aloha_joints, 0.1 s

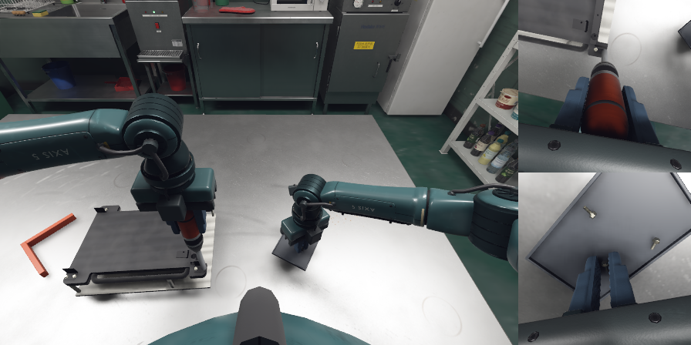R joints 64 26 -96 82 -111 72 32, 453 -112 775, -3 -2 -100, 48 -88 0, 11. L joints 82 41 -83 122 -95 95 83, 363 124 1002, 1 0 -100, 3 -100 0, 34. Torso joints 444. Base. Head 0 44. Camera 111 0 1376, 72 0 -69, 0 -100 0
[1.432, 0.711, -1.449, 2.135, -1.650, 1.654, 1.449, 0.31, 1.113, 0.446, -1.668, 1.424, -1.934, 1.264, 0.567, 0.10, 0.444, 0.000, 0.000, 0.000, 0.001, 0.767]

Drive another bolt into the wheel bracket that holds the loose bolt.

[1.425, 0.712, -1.454, 2.132, -1.653, 1.649, 1.444, 0.22, 1.113, 0.445, -1.668, 1.423, -1.933, 1.264, 0.566, 0.10, 0.444, 0.000, 0.000, 0.000, 0.001, 0.766]
